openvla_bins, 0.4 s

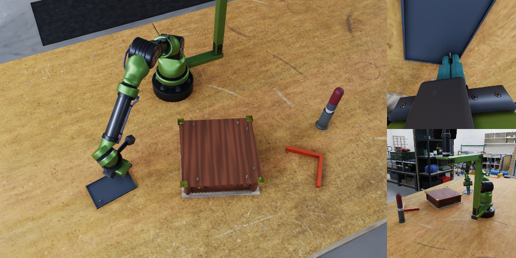R -249 142 1220, 3 32 95, -89 -42 18, 6. Camera 1097, 1 -58 -81

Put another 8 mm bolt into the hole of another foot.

130 123 121 128 132 130 0
